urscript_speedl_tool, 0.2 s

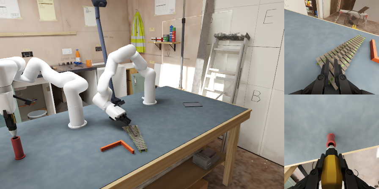R -652 401 853, 1 100 -1, 39 -1 -92, 33. L -114 557 1149, 79 44 -43, -44 -9 -89, 12. Camera 613, -1 31 95, 100 2 0

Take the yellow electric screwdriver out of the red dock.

speedl(in_tool([-0.001, 0.000, -0.150, 0.00, 0.00, 0.00]), a=5) # right
rq_move(190) # right
speedl(in_tool([0.000, 0.000, 0.000, 0.00, 0.00, 0.00]), a=5) # left
rq_move(221) # left
